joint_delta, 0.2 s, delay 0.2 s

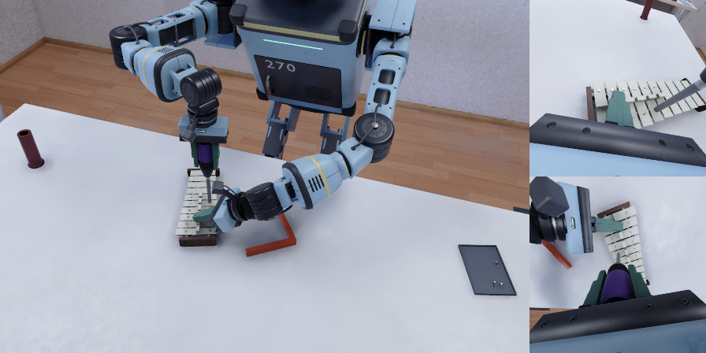R joints 122 27 -88 94 -90 92 -129, 535 -107 178, 5 0 -100, 27 -96 1, 37. L joints 100 8 -87 54 129 -44 108, 613 -103 56, 1 -85 -53, -100 -1 0, 0. Torso joints 376. Base. Camera 1372 341 965, -70 -25 -67, -33 94 0

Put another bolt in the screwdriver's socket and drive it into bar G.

R496500499499499497498464 L499497498494499497499500
